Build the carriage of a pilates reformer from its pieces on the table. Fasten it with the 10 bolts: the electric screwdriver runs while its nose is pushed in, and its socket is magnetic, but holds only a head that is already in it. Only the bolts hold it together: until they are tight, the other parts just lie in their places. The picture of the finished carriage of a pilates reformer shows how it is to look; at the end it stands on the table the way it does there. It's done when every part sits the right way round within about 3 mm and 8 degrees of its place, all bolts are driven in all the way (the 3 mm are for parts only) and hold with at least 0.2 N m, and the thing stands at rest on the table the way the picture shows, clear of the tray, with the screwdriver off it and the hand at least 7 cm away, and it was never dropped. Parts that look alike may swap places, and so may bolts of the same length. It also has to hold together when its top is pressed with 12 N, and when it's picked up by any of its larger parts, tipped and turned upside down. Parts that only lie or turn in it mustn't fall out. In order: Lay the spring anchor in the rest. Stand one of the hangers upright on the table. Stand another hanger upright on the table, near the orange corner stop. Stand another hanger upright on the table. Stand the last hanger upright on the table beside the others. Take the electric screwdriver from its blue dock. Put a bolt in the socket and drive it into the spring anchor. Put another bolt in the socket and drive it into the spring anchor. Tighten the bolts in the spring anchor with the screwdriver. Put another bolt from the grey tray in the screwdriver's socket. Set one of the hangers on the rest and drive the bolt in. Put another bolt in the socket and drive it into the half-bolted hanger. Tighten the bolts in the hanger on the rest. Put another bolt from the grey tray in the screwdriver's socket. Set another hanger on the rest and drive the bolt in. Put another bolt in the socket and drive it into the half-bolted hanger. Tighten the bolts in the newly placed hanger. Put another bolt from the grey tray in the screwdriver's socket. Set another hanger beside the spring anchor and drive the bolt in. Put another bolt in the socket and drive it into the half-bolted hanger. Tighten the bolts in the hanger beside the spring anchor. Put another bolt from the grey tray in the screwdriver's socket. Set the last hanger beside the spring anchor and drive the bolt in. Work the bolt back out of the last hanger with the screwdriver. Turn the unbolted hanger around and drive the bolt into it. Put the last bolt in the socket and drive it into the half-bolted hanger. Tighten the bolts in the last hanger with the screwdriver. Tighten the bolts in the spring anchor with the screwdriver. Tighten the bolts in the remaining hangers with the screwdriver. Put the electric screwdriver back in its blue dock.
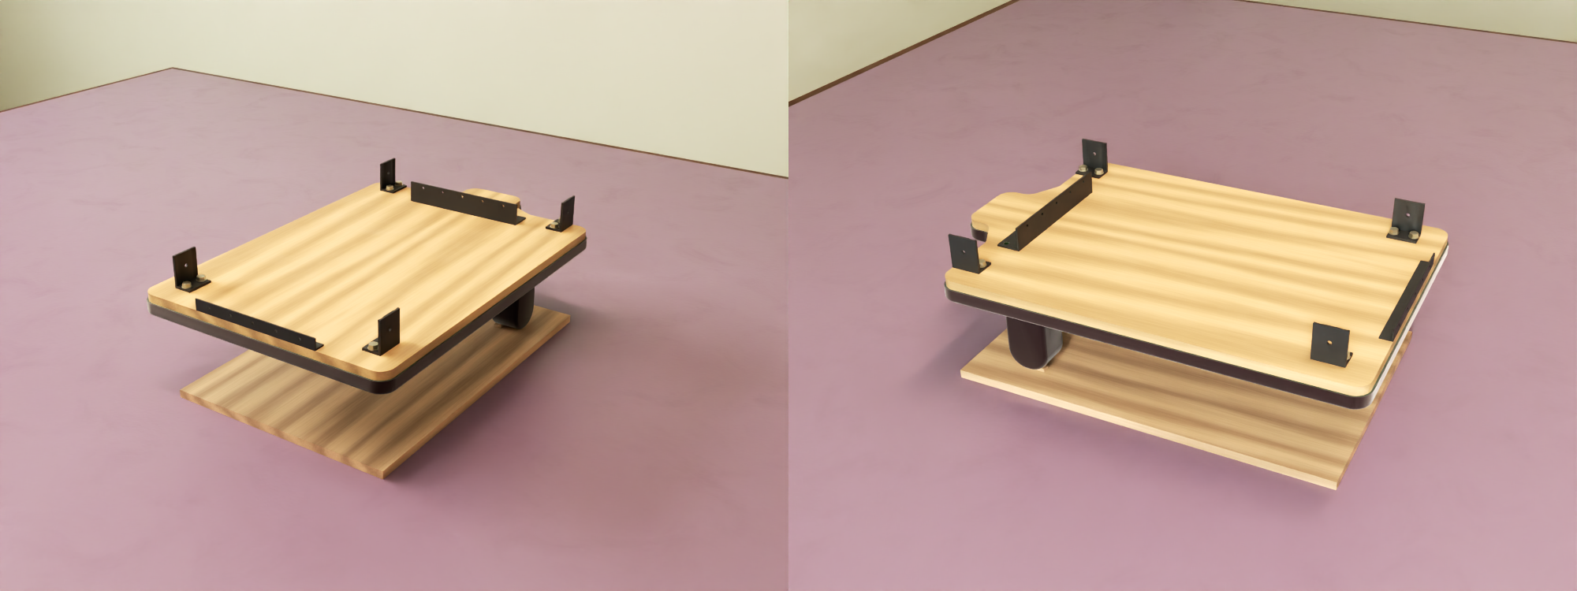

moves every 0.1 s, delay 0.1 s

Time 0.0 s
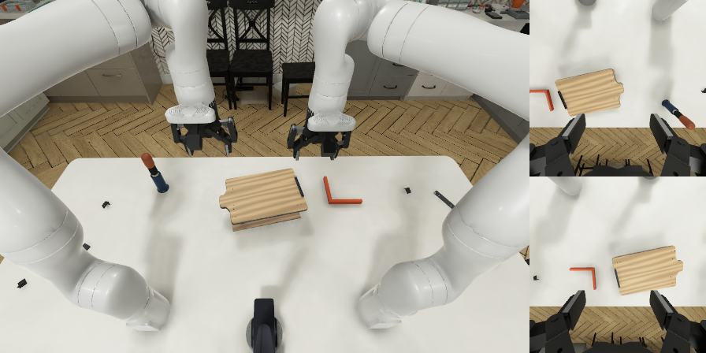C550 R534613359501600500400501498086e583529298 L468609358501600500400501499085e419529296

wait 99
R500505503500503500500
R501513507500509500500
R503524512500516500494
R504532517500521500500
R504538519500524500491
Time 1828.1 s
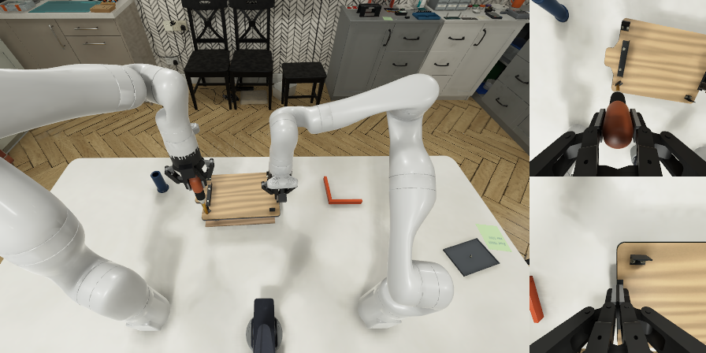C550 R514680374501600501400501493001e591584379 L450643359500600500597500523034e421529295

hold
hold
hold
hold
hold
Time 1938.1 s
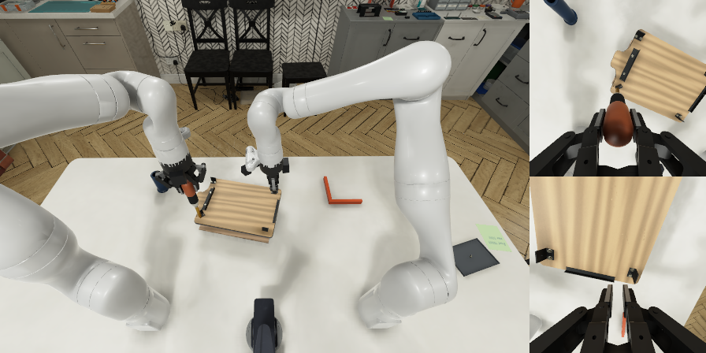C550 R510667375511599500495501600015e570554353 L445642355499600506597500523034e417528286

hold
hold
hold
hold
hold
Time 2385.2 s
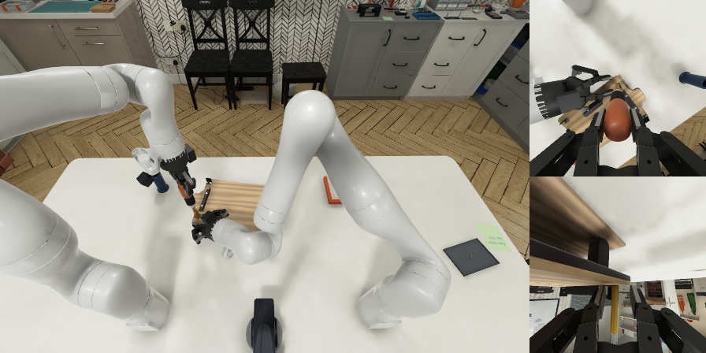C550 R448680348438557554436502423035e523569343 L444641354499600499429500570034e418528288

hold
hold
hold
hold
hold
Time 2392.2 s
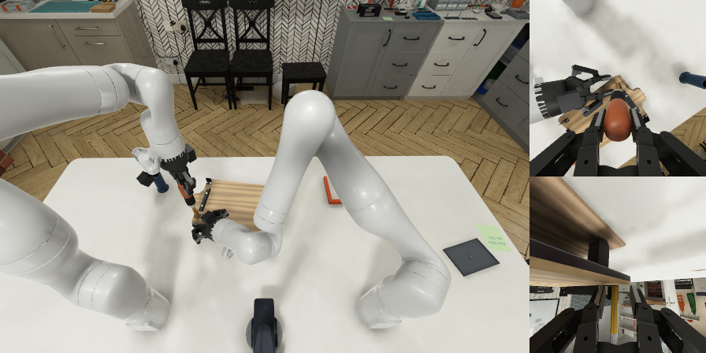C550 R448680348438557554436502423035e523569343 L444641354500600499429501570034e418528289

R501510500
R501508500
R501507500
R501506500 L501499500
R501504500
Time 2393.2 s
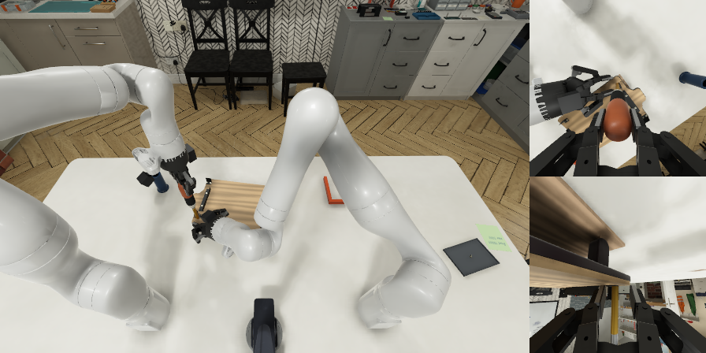C550 R448679349438558552436501423035e525568344 L445641354500600499429500570034e418528288

hold
hold
hold
R500502500
hold
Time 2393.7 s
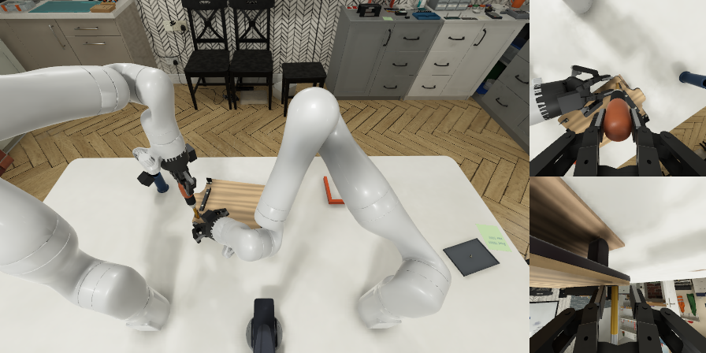C550 R448679349438558552436501423035e525568344 L445641354500600499429500571034e418528289

hold
hold
hold
hold
hold
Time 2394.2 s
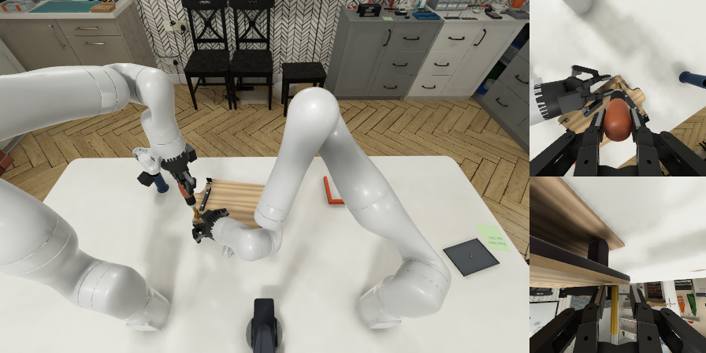C550 R448679349438558552436501423035e525568344 L445641354500600499429500570034e418528289

hold
hold
hold
hold
hold
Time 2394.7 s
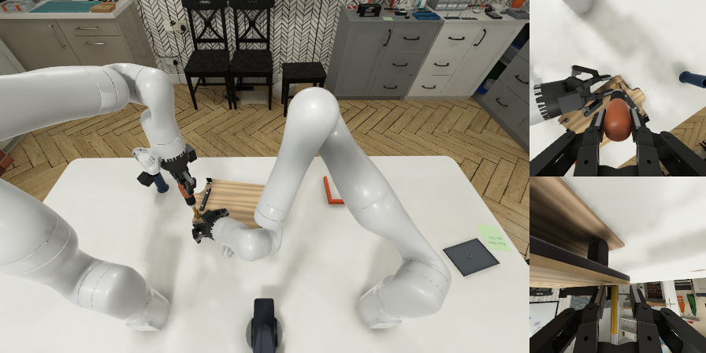C550 R448679349438558552436501423035e525568344 L445641354500600499429500571034e418528288

hold
hold
hold
hold
hold
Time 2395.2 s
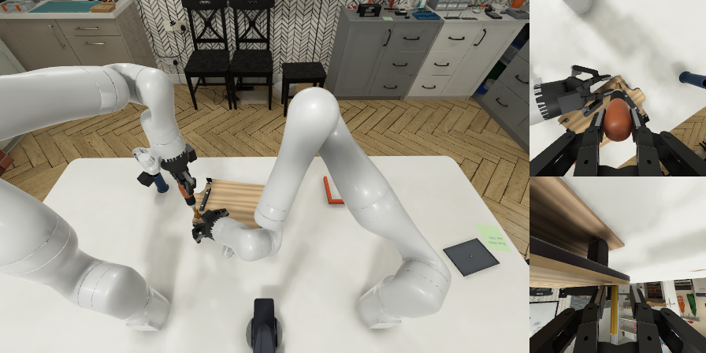C550 R448679348438558552436501423035e525568344 L445641354500600499429500570034e418528288

hold
hold
hold
hold
hold
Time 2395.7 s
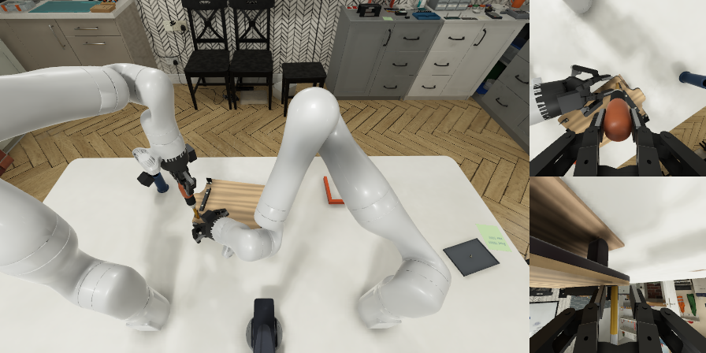C550 R448679348438558552436501423035e525568344 L445641354500600499429500571034e418528288

hold
hold
hold
hold
hold
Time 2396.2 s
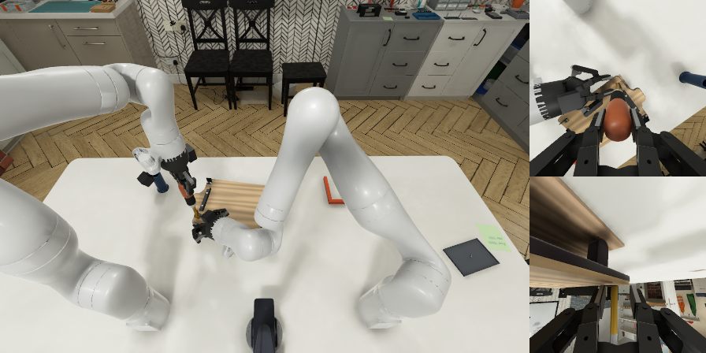C550 R448679348438558552436501423035e525568344 L445641354500600499429500570034e418528288

hold
hold
hold
hold
hold
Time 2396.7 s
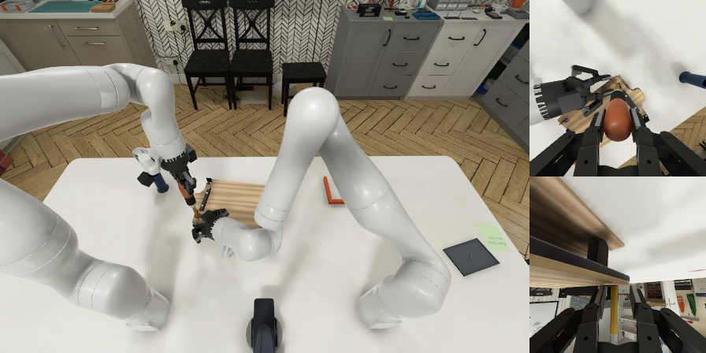C550 R448679348438558552436501423035e525568344 L445641354499600499429500571034e418528288

hold
hold
hold
hold
hold
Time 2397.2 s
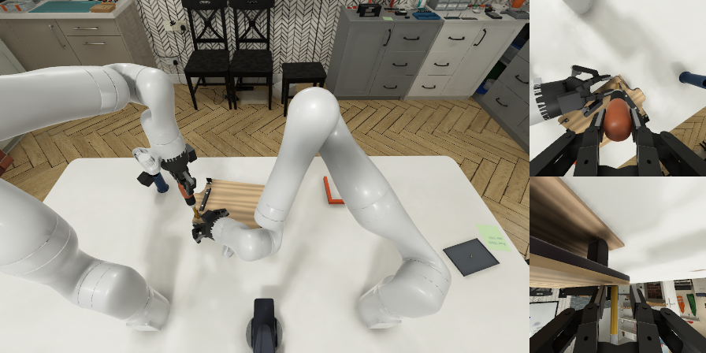C550 R448679348438558552436501423035e525568344 L445641354499600499429500571034e418528289

hold
hold
hold
hold
hold
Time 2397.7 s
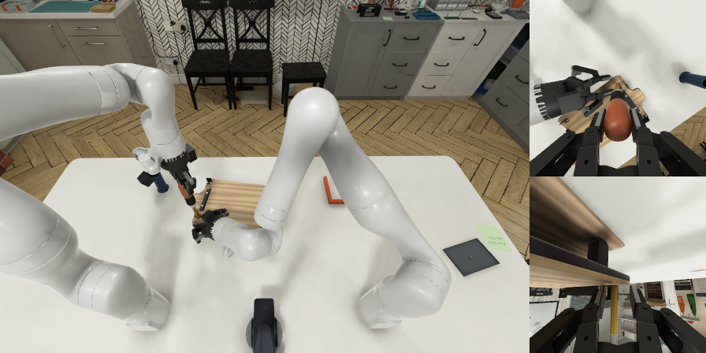C550 R448679348438558552436501423035e525568344 L445641354499600499429500571034e418528289

hold
hold
hold
hold
hold
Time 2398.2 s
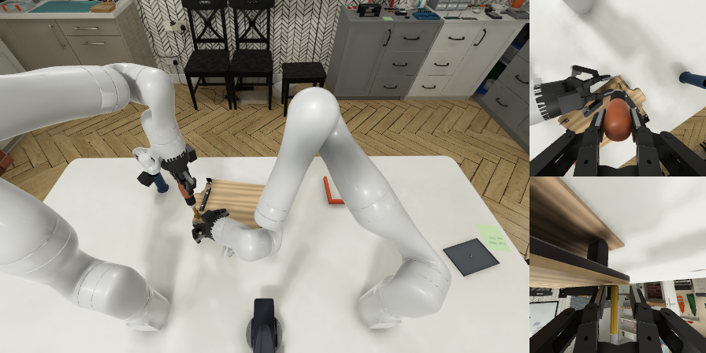C550 R448679348438558552436501423035e525568344 L445641354499600499429500571034e418528289

hold
hold
hold
hold
hold
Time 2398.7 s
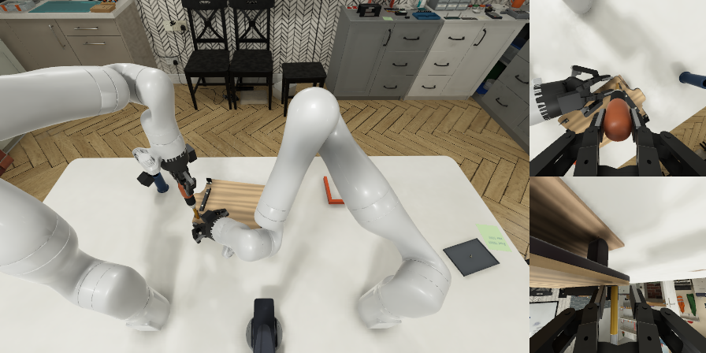C550 R448679348438558552436501423035e525568344 L445641354499600499429500571034e418528289

hold
hold
hold
hold
hold
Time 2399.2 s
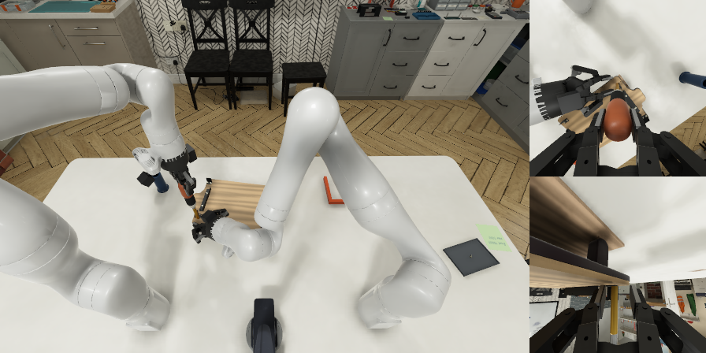C550 R448679348438558552436501423035e525568344 L445641354499600499429500570034e418528288

hold
hold
hold
hold
hold
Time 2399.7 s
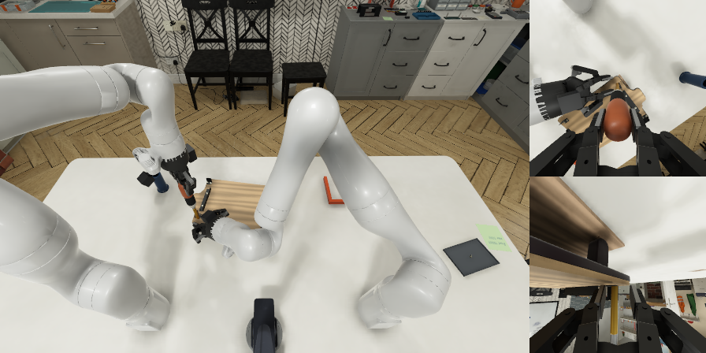C550 R448679348438558552436501423035e525568344 L445641354499600499429500570034e418528289

hold
hold
hold
hold
hold
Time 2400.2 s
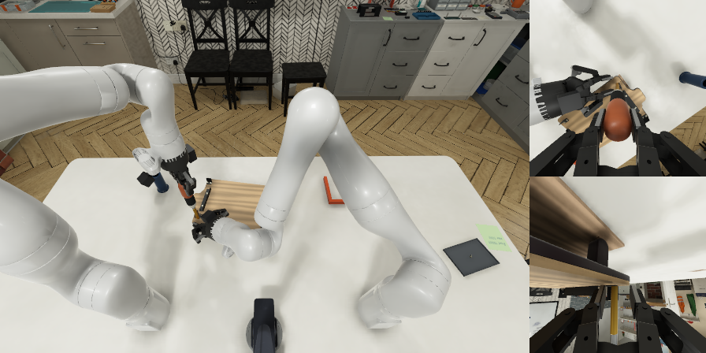C550 R448679348438558552436501423035e525568344 L445641354499600499429500570034e418528288

L500501500500499499515
L500501500500500499512
hold
L500501500499500500500
hold
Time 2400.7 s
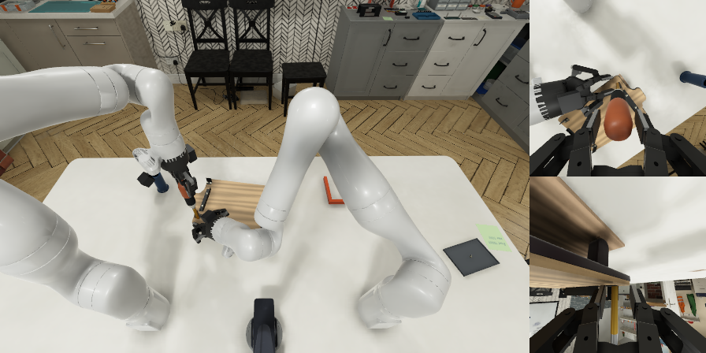C550 R448679348438558552436501423035e525568344 L445641354500600499429501571045e418528288

hold
hold
hold
hold
hold
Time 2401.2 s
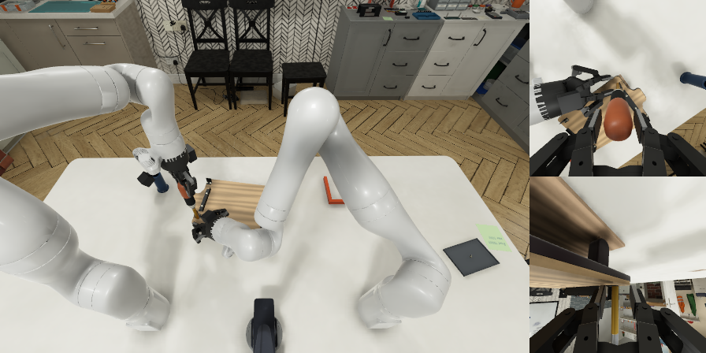C550 R448679348438558552436501423035e525568344 L445641354500600498429501570046e418528289

hold
hold
hold
hold
hold
